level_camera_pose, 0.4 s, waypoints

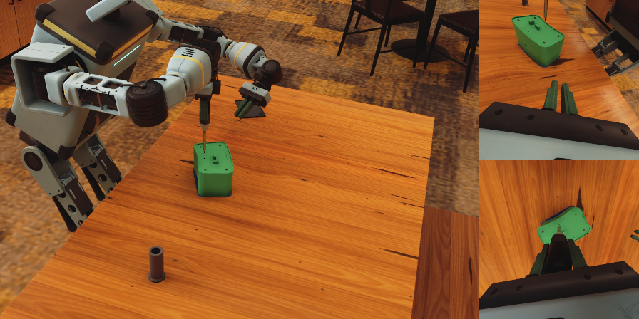R -56 900 1624, 1 100 1, 10 -1 99, 34. L 60 1035 1873, -56 55 -62, -74 1 67, 9. Base. Camera 1923, 3 55 84, 100 -6 0
R486725656501600501510499599034 L515759718444555438426501567009 B500500500

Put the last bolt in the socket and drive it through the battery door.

R486729656501600501510499600000 L525763742456586476452500588009
